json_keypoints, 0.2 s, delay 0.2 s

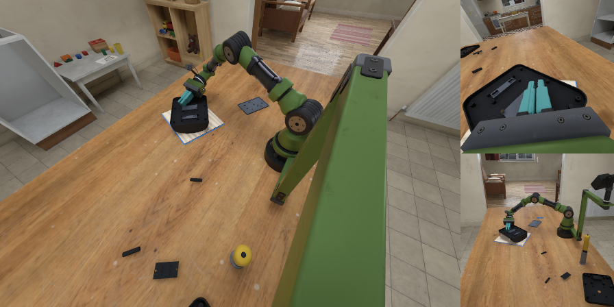R 528 -1 81, 12 93 -34, 99 -13 0, 6. Camera 16 436 537, 29 -51 -81, -87 -49 0
{"arm": {"points": [513.3, -113.1, 122.5, 515.2, 0.3, 81.2, 541.0, -3.1, 81.3]}}

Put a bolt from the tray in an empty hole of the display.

{"arm": {"points": [513.6, -113.6, 121.3, 508.2, 0.5, 79.2, 548.9, -4.9, 79.5]}}
